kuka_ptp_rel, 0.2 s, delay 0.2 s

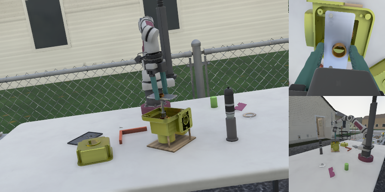R joints -1 43 61 -26 96 -76, 490 22 973, -7 6 -100, 73 -68 -9, 46. Camera 1689 -28 1258, -97 -2 -23, 2 99 -14

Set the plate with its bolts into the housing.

PTP_REL {A1 0.04, A2 1.21, A3 2.56, A4 2.03, A5 -5.13, A6 1.78}
GRIP(35.6)
